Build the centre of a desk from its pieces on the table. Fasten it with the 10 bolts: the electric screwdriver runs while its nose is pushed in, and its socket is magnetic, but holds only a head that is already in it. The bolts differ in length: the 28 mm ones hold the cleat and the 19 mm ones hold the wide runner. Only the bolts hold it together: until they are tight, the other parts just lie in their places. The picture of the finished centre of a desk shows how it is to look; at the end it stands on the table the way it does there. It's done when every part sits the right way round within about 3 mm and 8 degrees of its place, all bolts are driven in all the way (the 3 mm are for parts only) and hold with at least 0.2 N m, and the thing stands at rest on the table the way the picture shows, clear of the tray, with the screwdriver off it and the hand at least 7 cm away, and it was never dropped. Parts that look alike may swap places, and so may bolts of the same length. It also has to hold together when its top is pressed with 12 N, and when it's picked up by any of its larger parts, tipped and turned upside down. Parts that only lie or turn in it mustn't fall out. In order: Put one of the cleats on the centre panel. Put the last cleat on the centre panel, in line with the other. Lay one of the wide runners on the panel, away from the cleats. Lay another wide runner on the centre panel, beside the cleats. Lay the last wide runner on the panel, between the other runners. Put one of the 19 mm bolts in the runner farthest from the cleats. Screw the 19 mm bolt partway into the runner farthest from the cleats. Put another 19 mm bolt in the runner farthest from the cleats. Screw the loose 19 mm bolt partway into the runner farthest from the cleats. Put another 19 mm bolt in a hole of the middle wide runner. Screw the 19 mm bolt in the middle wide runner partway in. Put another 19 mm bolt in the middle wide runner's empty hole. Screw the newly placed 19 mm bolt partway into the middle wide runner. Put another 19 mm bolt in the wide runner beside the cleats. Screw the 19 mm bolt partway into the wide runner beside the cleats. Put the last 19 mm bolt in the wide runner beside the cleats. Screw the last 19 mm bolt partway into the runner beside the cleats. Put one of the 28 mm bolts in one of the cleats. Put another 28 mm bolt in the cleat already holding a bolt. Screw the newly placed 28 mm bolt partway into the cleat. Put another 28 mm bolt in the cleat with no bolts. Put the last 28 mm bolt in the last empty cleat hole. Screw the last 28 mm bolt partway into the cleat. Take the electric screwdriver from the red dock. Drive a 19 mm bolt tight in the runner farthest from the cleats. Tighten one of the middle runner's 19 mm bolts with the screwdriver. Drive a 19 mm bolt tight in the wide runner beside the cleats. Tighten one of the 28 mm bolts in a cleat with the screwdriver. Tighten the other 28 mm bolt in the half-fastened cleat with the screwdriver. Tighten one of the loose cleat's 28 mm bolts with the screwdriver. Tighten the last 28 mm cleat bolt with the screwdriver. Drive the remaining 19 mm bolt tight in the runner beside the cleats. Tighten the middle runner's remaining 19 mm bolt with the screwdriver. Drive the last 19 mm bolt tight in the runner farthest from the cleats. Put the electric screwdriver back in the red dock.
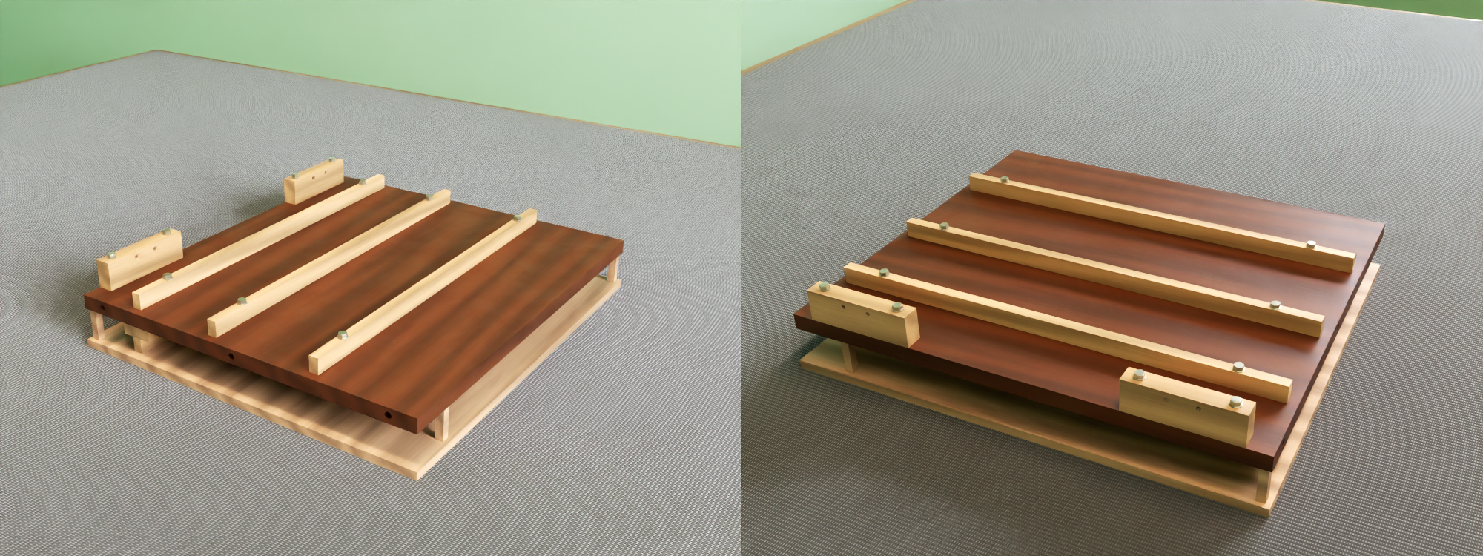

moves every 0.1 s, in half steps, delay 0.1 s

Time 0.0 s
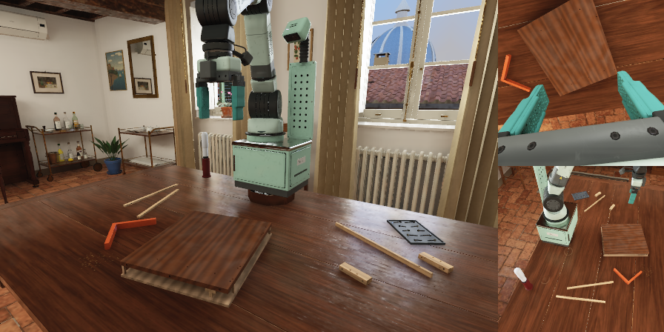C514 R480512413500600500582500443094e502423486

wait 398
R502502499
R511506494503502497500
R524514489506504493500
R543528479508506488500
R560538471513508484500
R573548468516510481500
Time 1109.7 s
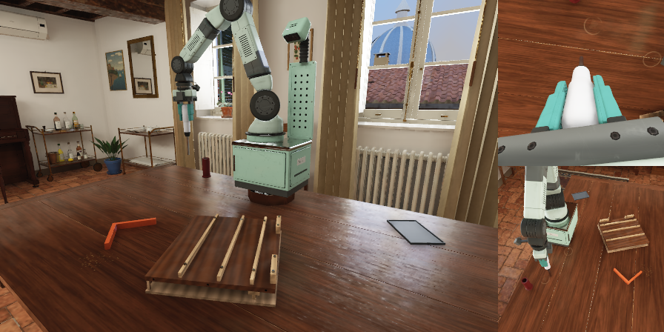C514 R426524562500600502596500471034e485419530

R532506601
R535508598
R533512588500498500500
R530518579
R521522556
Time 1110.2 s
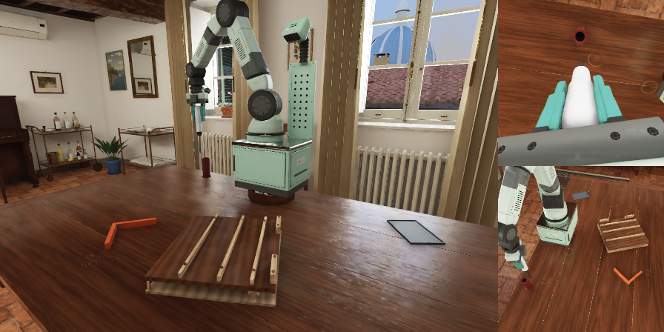C514 R435527589501600502596500473034e481421539

R514524537
R506520517
R501516504
R500510500
R500504500
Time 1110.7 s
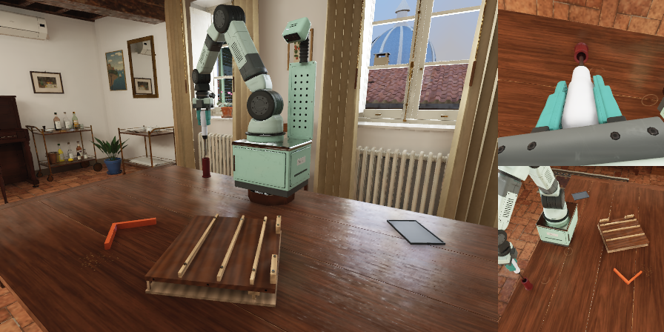C514 R439533598501600503596500473034e477424545

hold
hold
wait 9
R500500500
R500504500
R500510500
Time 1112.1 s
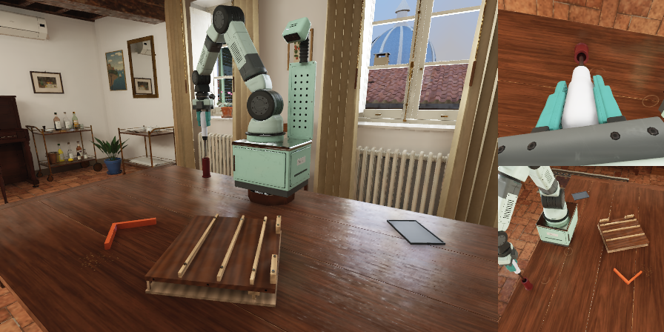C514 R439534598501600503596500473034e476424545

R502518499
R502528499499500503500
R502538499
R500546500
R500552500
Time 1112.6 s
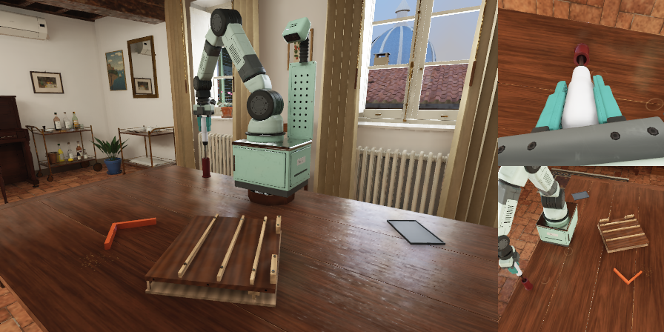C514 R439542598500600502596501473034e474426548

R500554500
R500552500
R502548499
R502536499
R500526500
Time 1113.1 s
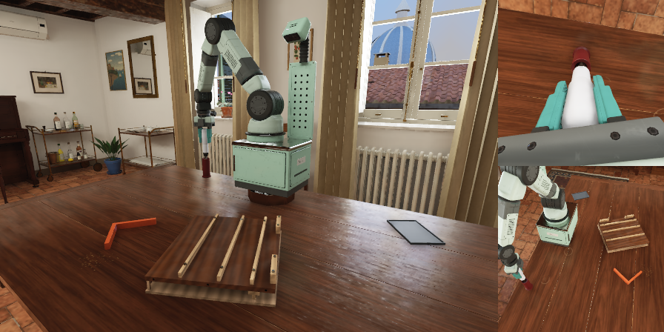C514 R439556598500600502596501473034e467433554

R500518500
R500510500
R500504500
hold
R501500502
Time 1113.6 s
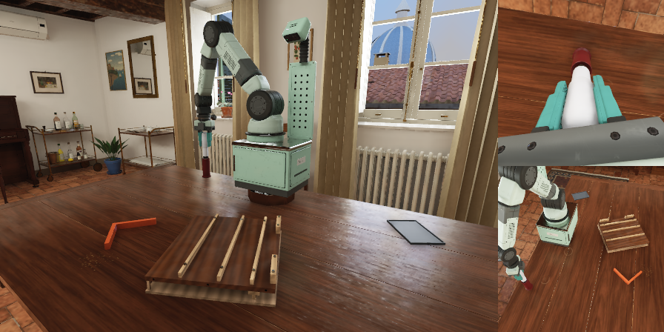C514 R439560598499600502596501473034e465435557

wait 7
R500502500502500499526
hold
hold
hold
hold
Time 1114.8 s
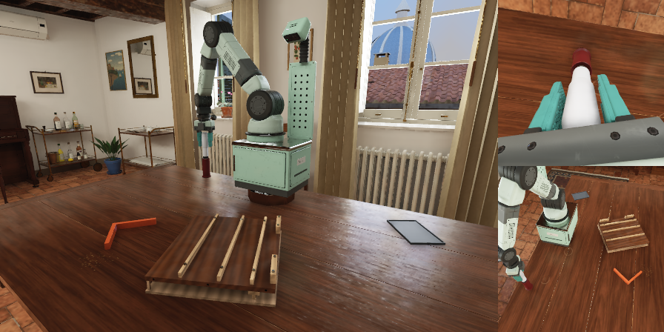C514 R439560598500600502596501473052e465435557

hold
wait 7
R500498500
R500492500
R500480500
R500466500
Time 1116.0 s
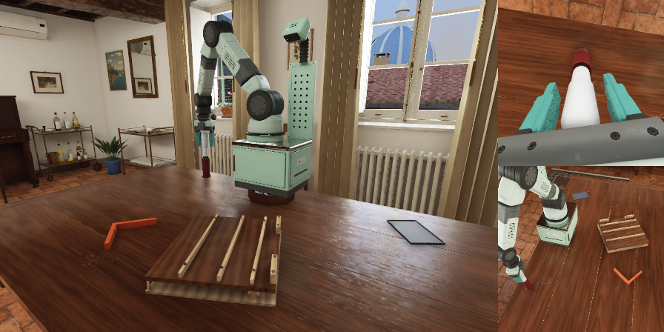C514 R439560598500600502596501473060e465435556

R500450500
R500434500
R498430501
R498430501
R499446498
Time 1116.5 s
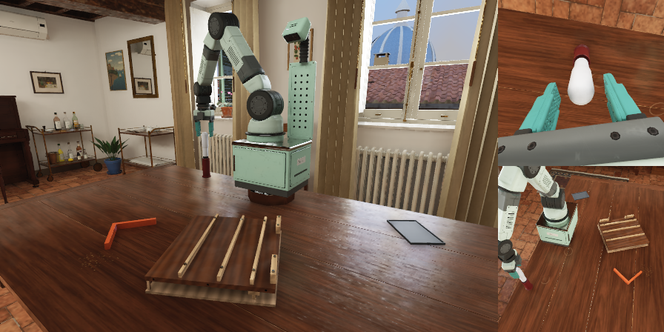C514 R439545598499600503596501473060e472428550

R499466498
R500484500
hold
hold
hold
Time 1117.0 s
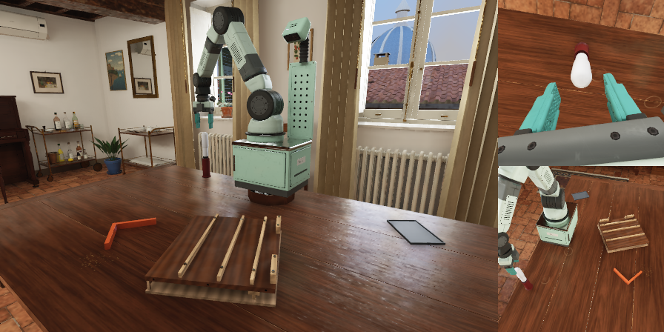C514 R439537597500600502596501473060e476425546

hold
hold
hold
hold
hold
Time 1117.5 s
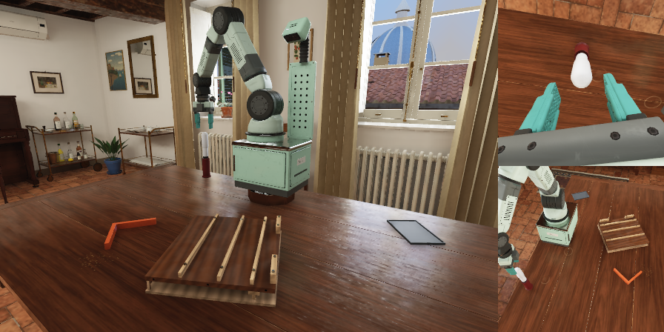C514 R439537597500600502596501473060e476425546

hold
hold
hold
hold
hold
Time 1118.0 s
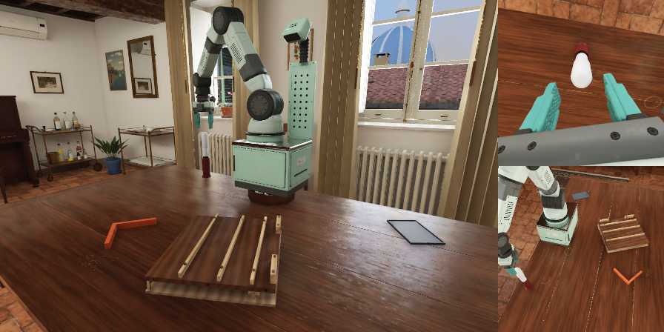C514 R439537597500600502596501473060e476425546

done
